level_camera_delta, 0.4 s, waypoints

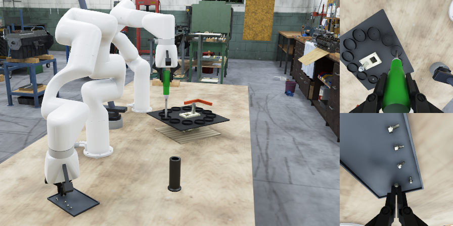R -343 565 983, -12 97 23, -88 0 -47, 2. L -11 301 1560, 1 100 -2, -99 1 -10, 34. Camera 596, 1 29 96, 100 -2 0

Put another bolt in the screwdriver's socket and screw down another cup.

R500501500500500500499 L502467499500500501466
